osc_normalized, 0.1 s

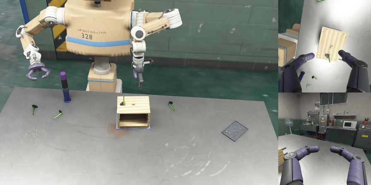R 418 -278 312, 90 43 0, 43 -90 -1, 26, tips 0 -21 130, 0 21 131. L 353 265 284, 0 0 -100, 93 37 0, 64, tips 0 47 146, 0 -34 136. Base. Camera 1726 316 1416, -75 -2 -66, -5 100 3

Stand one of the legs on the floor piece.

[0.000, 0.000, 0.000, 0.000, 0.000, 0.000, 0.59, 0.000, 0.000, 0.000, 0.000, 0.000, 0.000, 0.035, -0.051, -0.027, 0.002, -0.005, 0.204, 0.22, 0.000, -0.016, -0.023, 0.000, 0.019, 0.000, 0.000, 0.000, 0.000]
